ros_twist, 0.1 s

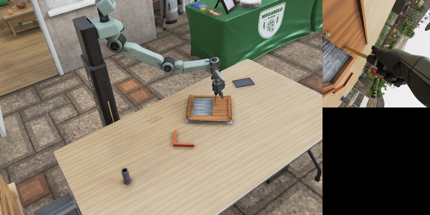R 487 -590 169, -92 -32 -23, 35 -93 -9, 0, tips 80 114 95, 28 39 86, 6 37 70, -15 36 62. Base. Camera -449 -1860 1331, 31 71 -63, 88 -47 -10

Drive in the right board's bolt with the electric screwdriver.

twist: {linear: {x: -0.016, y: 0.002, z: -0.003}, angular: {x: 0.00, y: 0.00, z: 0.00}}
gripper: {position: 0.001}
thumb: {thumb_x: 0.000, thumb_y: 0.000, thumb_z: 0.000}
index: {index_x: 0.000, index_y: 0.000, index_z: 0.000}
middle: {middle_x: 0.000, middle_y: 0.000, middle_z: 0.000}
ring: {ring_x: 0.000, ring_y: 0.000, ring_z: 0.000}
cmd_vel: {linear: {x: 0.000, y: 0.000}, angular: {z: 0.00}}
